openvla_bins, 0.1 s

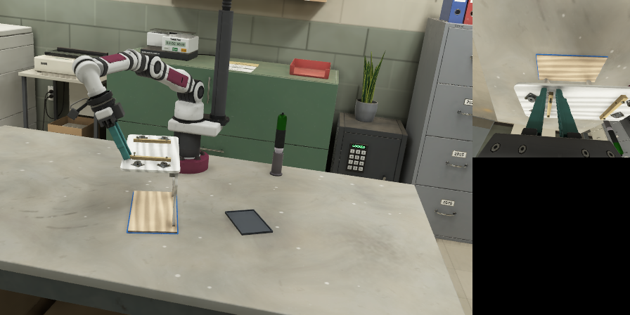R -298 -11 1403, 35 88 33, -6 -33 94, 18. Camera 669, 9 -94 -32

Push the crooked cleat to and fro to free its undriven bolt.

128 124 127 128 128 128 58
